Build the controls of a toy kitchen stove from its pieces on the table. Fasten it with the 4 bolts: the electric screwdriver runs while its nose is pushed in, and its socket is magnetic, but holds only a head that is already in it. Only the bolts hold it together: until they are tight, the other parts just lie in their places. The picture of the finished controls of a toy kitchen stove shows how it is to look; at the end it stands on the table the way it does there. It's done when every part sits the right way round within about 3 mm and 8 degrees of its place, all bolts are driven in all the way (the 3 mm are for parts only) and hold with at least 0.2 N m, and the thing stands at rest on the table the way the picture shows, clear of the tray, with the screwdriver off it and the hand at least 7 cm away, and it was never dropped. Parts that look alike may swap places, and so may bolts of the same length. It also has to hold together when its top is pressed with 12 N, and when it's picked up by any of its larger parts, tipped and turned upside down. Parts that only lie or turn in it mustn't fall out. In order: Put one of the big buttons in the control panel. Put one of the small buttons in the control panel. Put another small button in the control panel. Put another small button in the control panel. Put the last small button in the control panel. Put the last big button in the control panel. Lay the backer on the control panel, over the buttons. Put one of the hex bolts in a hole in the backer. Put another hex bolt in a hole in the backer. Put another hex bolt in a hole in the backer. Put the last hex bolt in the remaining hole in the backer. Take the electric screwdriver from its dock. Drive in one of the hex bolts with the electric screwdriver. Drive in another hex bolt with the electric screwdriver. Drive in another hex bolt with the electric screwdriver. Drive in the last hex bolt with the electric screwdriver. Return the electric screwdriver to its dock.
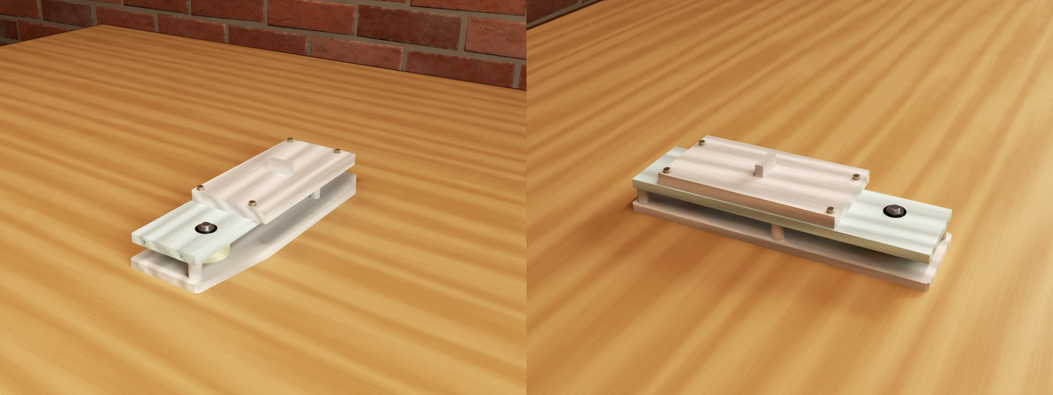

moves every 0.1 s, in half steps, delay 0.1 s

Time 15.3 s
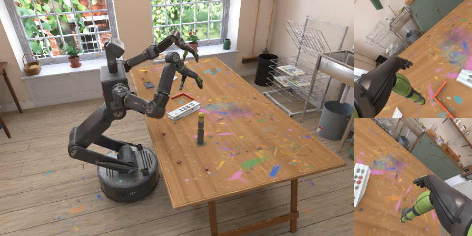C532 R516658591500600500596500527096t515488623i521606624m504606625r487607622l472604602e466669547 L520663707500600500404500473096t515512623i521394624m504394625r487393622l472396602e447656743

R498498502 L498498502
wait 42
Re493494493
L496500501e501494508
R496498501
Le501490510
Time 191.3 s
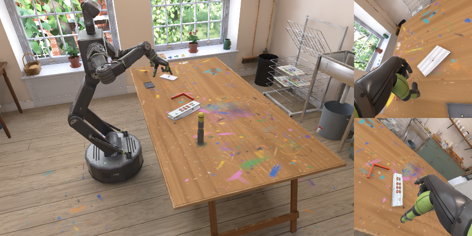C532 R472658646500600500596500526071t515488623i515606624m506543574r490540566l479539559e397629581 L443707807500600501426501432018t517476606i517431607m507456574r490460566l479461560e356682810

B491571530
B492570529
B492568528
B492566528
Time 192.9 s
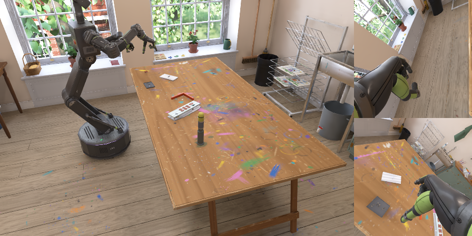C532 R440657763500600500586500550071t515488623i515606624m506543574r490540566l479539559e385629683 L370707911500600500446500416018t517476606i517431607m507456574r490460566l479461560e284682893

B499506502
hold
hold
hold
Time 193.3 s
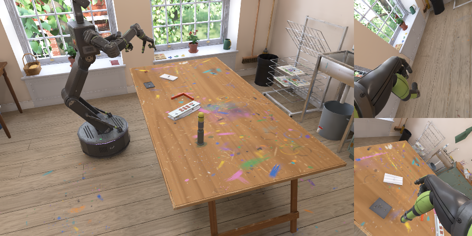C532 R439658765500600500586500551071t515488623i515606624m506543574r490540566l479539559e384629687 L368707913500600500447500415018t517476606i517431607m507456574r490460566l479461560e281682896

hold
hold
hold
hold
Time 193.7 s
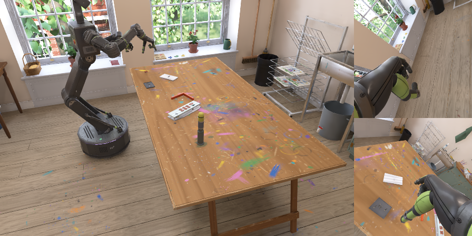C532 R439658765500600500586500551071t515488623i515606624m506543574r490540566l479539559e384629687 L368707913500600500447500415018t517476606i517431607m507456574r490460566l479461560e281682895

hold
hold
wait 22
R493496507504500503500
R485494518511500506500
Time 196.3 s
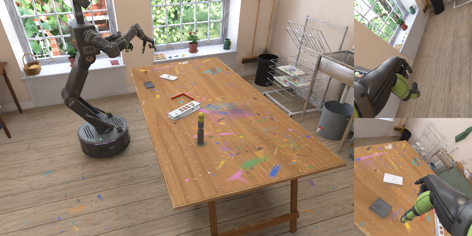C532 R439658765500600500586500551071t515488623i515606624m506543574r490540566l479539559e384629687 L368707913500600500447500415018t517476606i517431607m507456574r490460566l479461560e281682896

R477490533523502511500
R469486548532504516500
R460478561542504522500t500510502i500490502
R446468576550506531500t500512501i500489501
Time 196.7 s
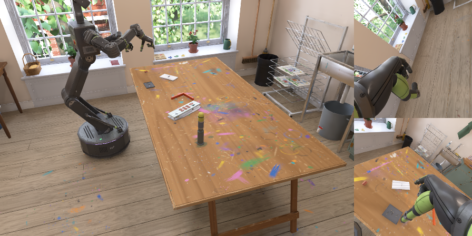C532 R434656774490598519587499549071t515488623i515605624m506543574r490540566l479539559e384630687 L368707913500600500447500415018t517476606i517431607m507456574r490460566l479461560e281682896

R439456583558508538500t500513501i500487500
R437448582561510544500t500509497i500489492
R439440577562510550500t500510492i500487485
R445432569561510554500t501513483i501488484
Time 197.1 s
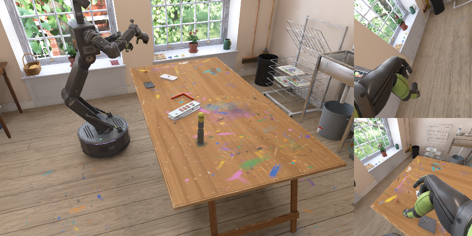C532 R421646792467575558590505544045t515504623i515586621m506543574r490540566l479539559e384630687 L368707913500600500447500415018t517476606i517431607m507456574r490460566l479461560e281682896

R450426562559512558500i500497492
R456424555557512560500t499503491i500498496
R466424546554510562500t499500500i500500499
R475426537554510564500t500504501i501495498m500500498r500500498l500500499
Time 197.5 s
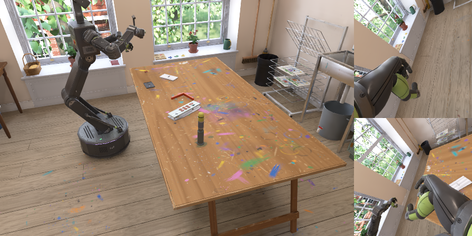C532 R410628806451525584587525543030t516515608i516578608m506543574r490540566l479539559e384633687 L368707913500600500447500415018t517476606i517431607m507456574r490460566l479461560e281682896

R484430528552508567500t500509498i501491497m500500497r500500497l500500497
R491432519550508567500t500509497m500500497r500500497
R500436512548508567500t500498498i499503501m500500502r500500501l500500502
R509442507545506569500l500500502
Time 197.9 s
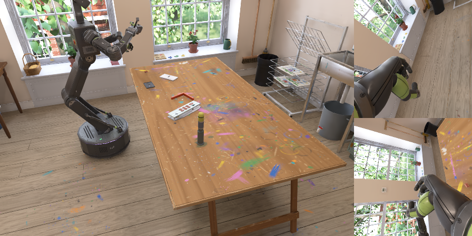C532 R408611812459469586571547552018t516523607i517570605m506543572r490540563l479539557e386636689 L368707913500600500447500415018t517476606i517431607m507456574r490460566l479461560e281682896

R520450503545504570500i499506502
R526458499545504570500l500500501
R533470496545504570500
R539480493543502570500
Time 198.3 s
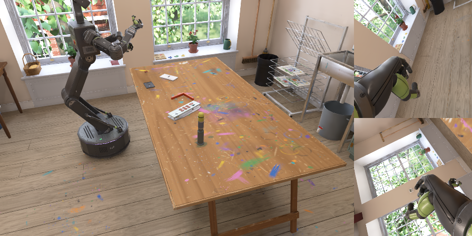C532 R415600812489428568545558568028t516517607i516577608m506543575r490540566l478539559e388635691 L368707913500600500447500415018t517476606i517431607m507456574r490460566l479461560e281682896

R543494492541502570500
R546504490543502572500
R548514488543502572500
R548526488541502570500
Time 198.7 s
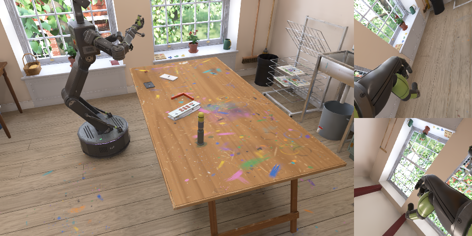C532 R426599809533416542516549586028t516517607i516577608m506543575r490540566l478539560e391637695 L368707913500600500447500415018t517476606i517431607m507456574r490460566l479461560e281682896

R548538490541502570500
R545548492543502572500
R541558495543504572500
R536568499543504570500
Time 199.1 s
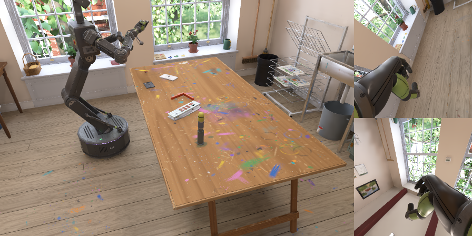C532 R439609806575436517497523597028t516517607i516577608m506543575r490540566l478539560e393645700 L368707913500600500447500415018t517476606i517431607m507456574r490460566l479461560e281682896

R532578502541506570500
R528586504541506572500
R519592507541506572500
R511600511541508572500
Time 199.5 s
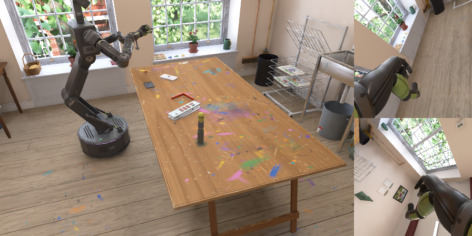C532 R447629806598481501497490599028t516517607i516577608m506543575r490540566l478539560e394656708 L368707913500600500447500415018t517476606i517431607m507456574r490460566l479461560e281682896

R502604514541510570500
R496606518539512570500
R489608523537512569500
R480608528535512569500
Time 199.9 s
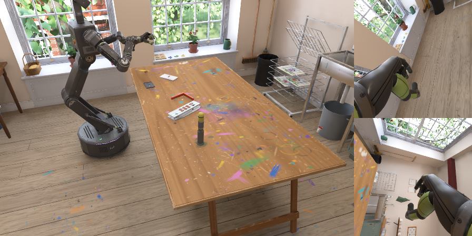C532 R448654809594534495518464592028t516517607i516577608m506543575r490540566l478539560e391669717 L368707913500600500447500415018t517476606i517431607m507456574r490460566l479461560e281682896

R470606528533514569500
R462602531532516567500
R455600534530516566500
R449596538528516566500
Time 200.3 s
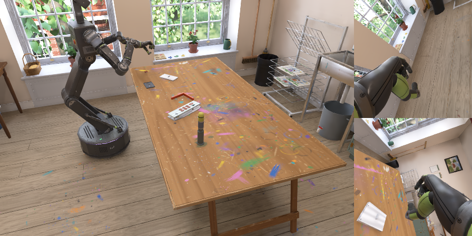C532 R440679816565576501547459578028t516517607i516577608m506543575r490540566l478539560e385680727 L368707913500600500447500415018t517476606i517431607m507456574r490460566l479461560e281682896

R456576530521514553500e475530537
R476536515510508528500
hold
R498496498
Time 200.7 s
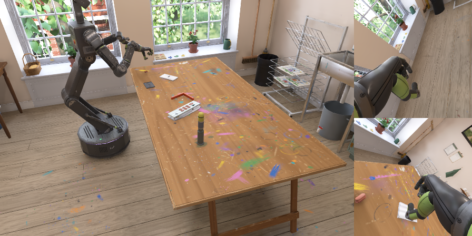C532 R432693822538592507565467569028t516517607i516577608m506543575r490540566l478539560e379687734 L368707913500600500447500415018t517476606i517431607m507456574r490460566l479461560e281682896

hold
hold
R492508503501502508500
R469540520510508534500
R449566534517514553500
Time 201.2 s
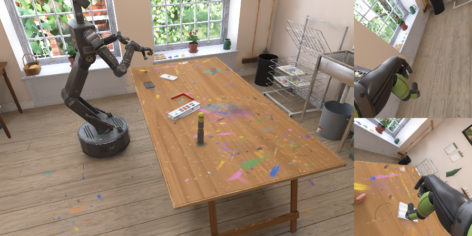C532 R431693822536593507566469568028t516517607i516577608m506543575r490540566l478539560e379687735 L368707913500600500447500415018t517476606i517431607m507456574r490460566l479461560e281682896

R445568535517516553500
R454554528512514544500
R465538522507510535500
R474530517507506527500
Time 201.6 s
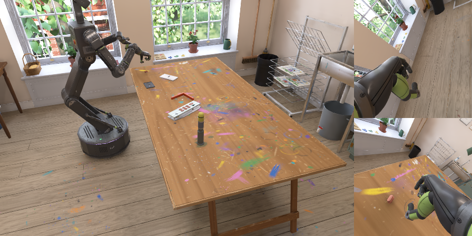C532 R420707830502599516580488558028t516517607i516577608m506543575r490540566l478539560e372693742 L368707913500600500447500415018t517476606i517431607m507456574r490460566l479461560e281682896

R482528516504504519500
R489536521503504510500
R502558531501502504500
R508574533
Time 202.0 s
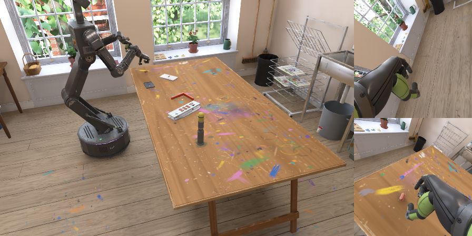C532 R415714834488597520584499555028t516517607i516577608m506543575r490540566l478539560e369695747 L368707913500600500447500415018t517476606i517431607m507456574r490460566l479461560e281682896

R509568523
R505550511
R502534502
R500522500
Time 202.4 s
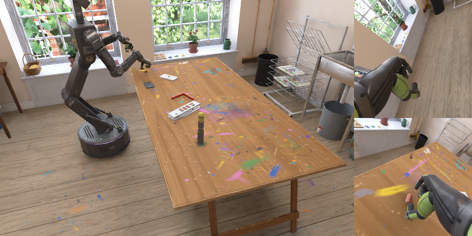C532 R417729840487597519584500555028t516517607i516577608m506543575r490540566l478539560e367696750 L368707913500600500447500415018t517476606i517431607m507456574r490460566l479461560e281682896

R500512498
R500502498
hold
hold
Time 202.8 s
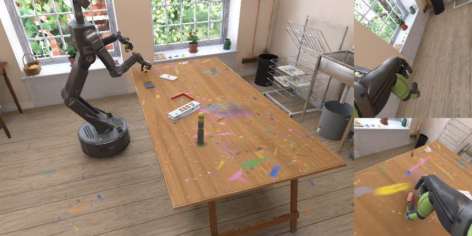C532 R417732840488597520584500555028t516517607i516577608m506543575r490540566l478539560e366696750 L368707913500600500447500415018t517476606i517431607m507456574r490460566l479461560e281682896

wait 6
R498502498
R498506500500498500500
R498510502
R500508502
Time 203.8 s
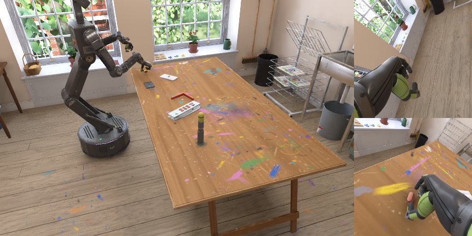C532 R417733840487597519583500555028t516517607i516577608m506543575r490540566l478539560e366696750 L368707913500600500447500415018t517476606i517431607m507456574r490460566l479461560e281682896

R500508500
R498510498
R498510498
R500506498
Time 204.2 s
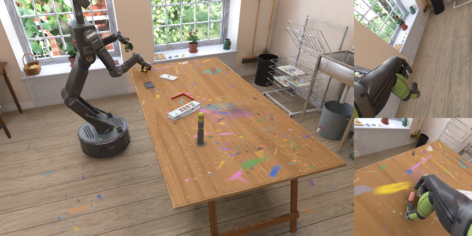C532 R417735841487597519583500555028t516517607i516577608m506543575r490540566l478539560e365696751 L368707913500600500447500415018t517476606i517431607m507456574r490460566l479461560e281682896

R500502498
hold
hold
Rt501505500i501495500
hold
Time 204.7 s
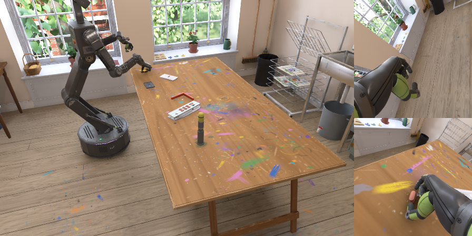C532 R417737841487597519583500555028t516517607i516577608m506543575r490540566l478539560e365697751 L368707913500600500447500415018t517476606i517431607m507456574r490460566l479461560e281682896

Ri501495500
Rt500502500i500495500
Rt500502500i500495500
Ri500495500
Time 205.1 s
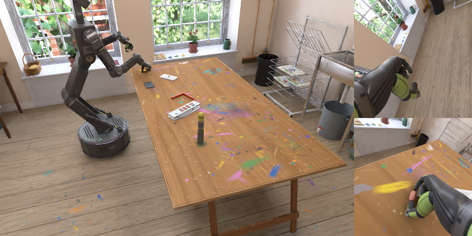C532 R417737841487597519583500555020t517522607i517570608m506543575r490540566l478539560e365697751 L368707913500600500447500415018t517476606i517431607m507456574r490460566l479461560e281682896

Rt501503500i501495500
Rt500501500i500499500
Rt500502499i500498499m500500499l501500499
Rt500505498i501495497m500500497r500500497l501500497
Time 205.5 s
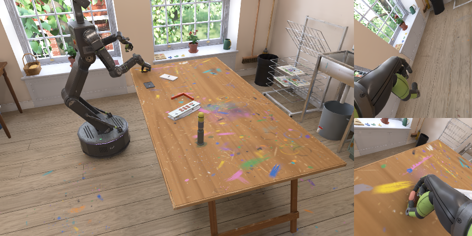C532 R417737841487597520583500555016t517524607i517566608m506543575r490540566l478539560e365697751 L368707913500600500447500415018t517476606i517431607m507456574r490460566l479461560e281682896

Rt500507497i501492496
Rm500500497r500500497l501500497
Rt501508497i502491496m500500497r500500497l501501497
Rm500500497
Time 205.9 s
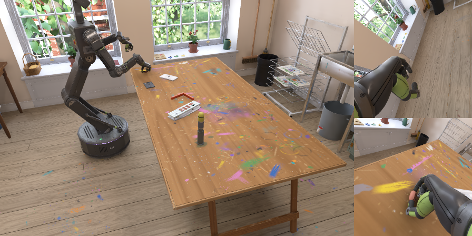C532 R417737841487597519583500555015t517525607i517567608m506544571r490540563l479539557e365697751 L368707913500600500447500415018t517476606i517431607m507456574r490460566l479461560e281682896

Rm500500497r500500497l500500498
Rm500500497r500501497l500500498
Rt499507497m500500497l500500498
Rm500500497r500501498l500501498
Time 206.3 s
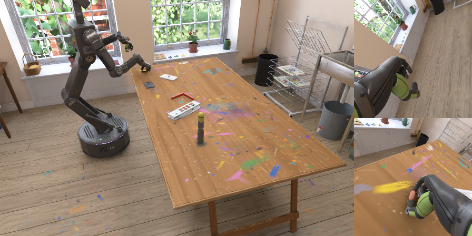C532 R417737841487597519583500555015t518525607i518567608m506544568r490540559l479540554e365697751 L368707913500600500447500415018t517476606i517431607m507456574r490460566l479461560e281682896

R498496500496500497500i501491497m500500497r500501498e510494499
R498494500483500490500t500507497l500501499e526486505
R498494502470498480500i501490496m500501498r499501499l500501499e530482518
R496496503463498475500r499501499e532480530
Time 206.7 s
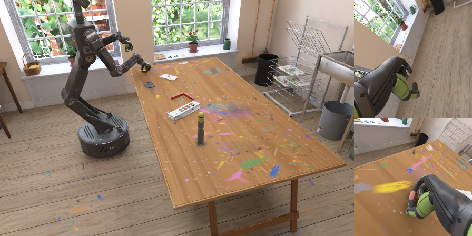C532 R417736840490599514583500555015t517525607i518567608m506544564r490541557l478541552e367695751 L368707913500600500447500415018t517476606i517431607m507456574r490460566l479461560e281682896

R496496503458500470500m500501499
R498496502454500468500r500501499
R496498501454500468500e506484559
R496502501454500470500
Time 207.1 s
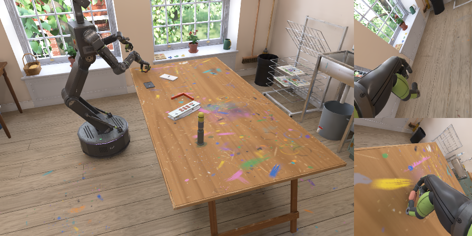C532 R417736840512598484583500556016t517525607i517567608m506545563r490542556l478542551e372692759 L368707913500600500447500415018t517476606i517431607m507456574r490460566l479461560e281682895

R498502502457500472500r500501500
R496502501463500475500
R498502500472500480500
R498500498485500490500
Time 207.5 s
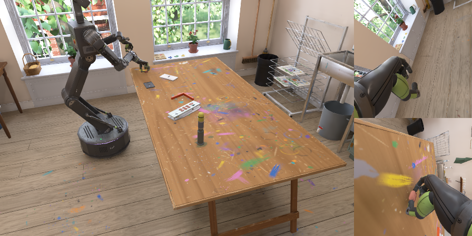C532 R417736840531584455583500556015t517525607i517567608m506545563r490543556l478542551e371689772 L368707913500600500447500415018t517476606i517431607m507456574r490460566l479461560e281682895

Rt500504498i501494498
Rt500501500i500499500
Rt500498500i500502500
Rt500495501i500504500
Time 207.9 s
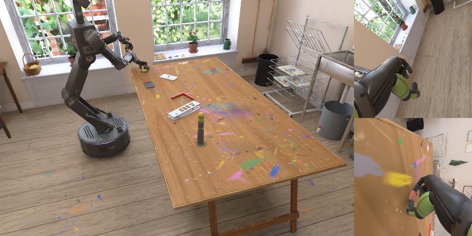C532 R417736839534579449583500556016t517525607i517567608m506545563r490543556l478542551e371688774 L368707913500600500447500415018t517476606i517431607m507456574r490460566l479461560e281682895

Rt499493500i499509499m500499502r500499501l500499501
Rt498493499i499509499m500499506r500500503
Rt499496499i499506499m500498507r500499504l501498505
Ri500502500m500499507r500497505l501499504
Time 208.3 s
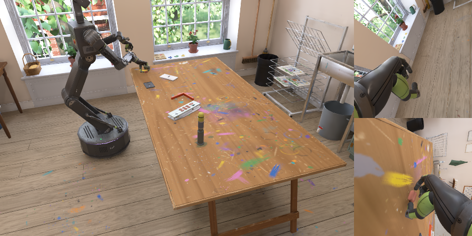C532 R417736840534579449583500556026t516518607i516575608m506544565r490542557l478541552e371688774 L368707913500600500447500415018t517476606i517431607m507456574r490460566l479461560e281682895

R500498498506500503500m500500506r500498506l501498504
R500498498519500513500l500500504
R501498496531500522500r500501503
R503498494543500528500r500500502l500500502
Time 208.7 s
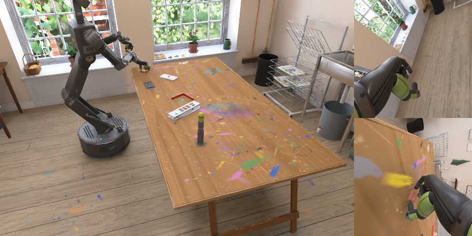C532 R417737840531583454583500556028t516517607i516577608m506543573r490540564l479539557e371689772 L368707913500600500447500415018t517476606i517431607m507456574r490460566l479461560e281682895

R503500494548500531500t500501500
R501500494550500533500e506512436
R501500494550500535500
R503500494550500535500
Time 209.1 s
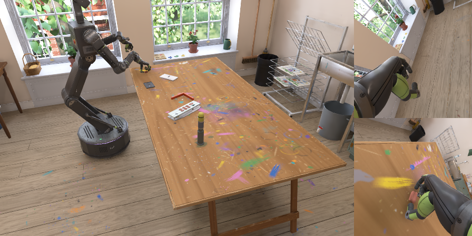C532 R417737840511598485583500556028t516517607i516577608m506543574r490540566l479539559e372692759 L368707913500600500447500415018t517476606i517431607m507456574r490460566l479461560e281682895

R503500494548500533500
R503500494543500528500
R501500494532500520500
R501500496517502510500
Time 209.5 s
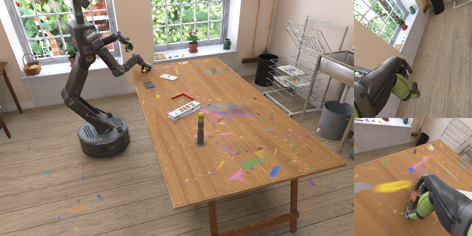C532 R416738841487597519583500556028t516517607i516577608m506543574r490540566l479539559e371693748 L368707913500600500447500415018t517476606i517431607m507456574r490460566l479461560e281682896

hold
hold
hold
hold
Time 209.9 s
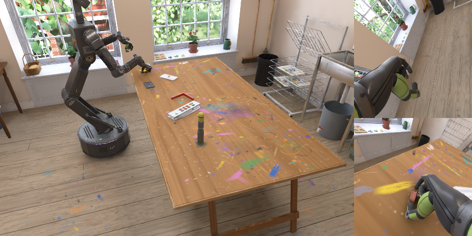C532 R417738841483595527583500555028t516517607i516577608m506543574r490540566l479539559e370694746 L368707913500600500447500415018t517476606i517431607m507456574r490460566l479461560e281682896

hold
R498498498
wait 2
R498498500500498500500
hold
R498498500500498500500t500505500i500495500
hold
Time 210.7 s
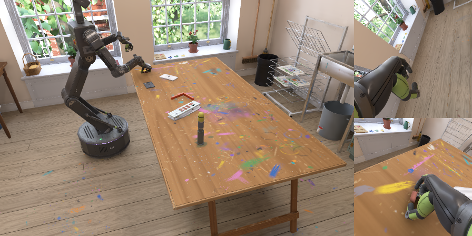C532 R416738841482595526583500556028t516517607i516577608m506543574r490540566l479539559e371694746 L368707913500600500447500415018t517476606i517431607m507456574r490460566l479461560e281682896

Rt501505500i501495500
Ri501495500
Ri501495500
Rt500499500i500495500
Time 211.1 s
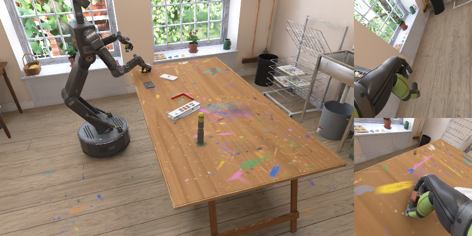C532 R416738841482595526582500557019t517523607i517571608m506543574r490540566l479539559e371694746 L368707913500600500447500415018t517476606i517431607m507456574r490460566l479461560e281682895

Rt499495500i500495500
Rt500497500i500499500
Rt500504499i500498499
Rt501509498i501496498m500500497r500500497l501501498
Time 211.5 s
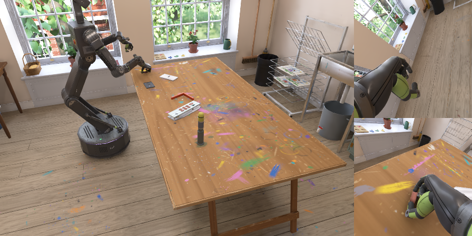C532 R416738841482595526582500557019t517520607i517566608m506543574r490540566l479539559e371694746 L368707913500600500447500415018t517476606i517431607m507456574r490460566l479461560e281682896

Rt500510497i501493497
Rm500500497r500500497l501500497
Ri501492497m500500497r500500497l500500498
Rt501507498m500500497l500500498
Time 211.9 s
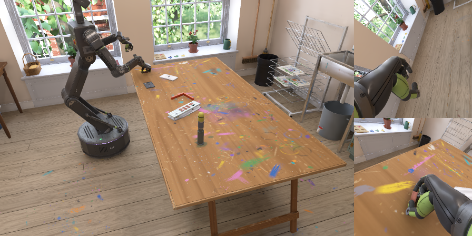C532 R416738841482595526582500557015t517525606i517566607m506543571r490540563l479539557e371694746 L368707913500600500447500415018t517476606i517431607m507456574r490460566l479461560e281682896

Rm500500497r500500497l500500498
Rm500500497r500500497l500501498
Rm500500497l500501498
Rm500500497r500501498l500501498
